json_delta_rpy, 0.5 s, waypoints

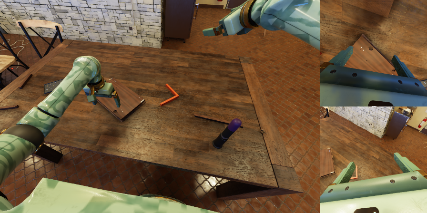R 673 -111 1208, 80 38 -46, 57 -73 39, 110. L 485 336 893, 0 0 -100, -4 100 0, 110. Base. Camera 129 12 1397, 60 10 -79, 16 -99 0

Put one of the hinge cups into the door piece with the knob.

{"right": {"position": {"x": -67.3, "y": -94.3, "z": -102.1}, "rotation": {"roll": -12.7, "pitch": 31.7, "yaw": -8.5}}, "left": {"position": {"x": 0.4, "y": 0.5, "z": 0.7}, "rotation": {"roll": 0.1, "pitch": 0.0, "yaw": 0.0}}}
